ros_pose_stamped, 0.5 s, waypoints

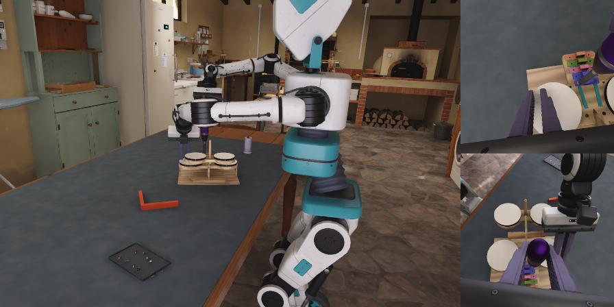R 509 -118 1005, -12 59 -80, 98 21 0, 35. L 585 -72 854, 20 -46 -86, -92 -39 0, 13. Base. Camera -5 1240 1311, 27 -92 -29, -96 -29 4
right_pose: {position: {x: 0.5091, y: -0.1175, z: 1.0049}, orientation: {x: -0.596, y: -0.737, z: -0.202, w: 0.246}}
right_gripper: {position: 0.0348}
left_pose: {position: {x: 0.5853, y: -0.0724, z: 0.8541}, orientation: {x: 0.805, y: -0.534, z: 0.217, w: 0.144}}
left_gripper: {position: 0.0126}
base: {forward: 0.0000, left: 0.0000, turn_left: 0.000}

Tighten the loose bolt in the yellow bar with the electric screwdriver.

right_pose: {position: {x: 0.5100, y: -0.1200, z: 0.9941}, orientation: {x: -0.596, y: -0.736, z: -0.203, w: 0.246}}
right_gripper: {position: 0.0250}
left_pose: {position: {x: 0.5844, y: -0.0720, z: 0.8492}, orientation: {x: 0.805, y: -0.534, z: 0.213, w: 0.143}}
base: {forward: -0.0001, left: 0.0000, turn_left: 0.000}
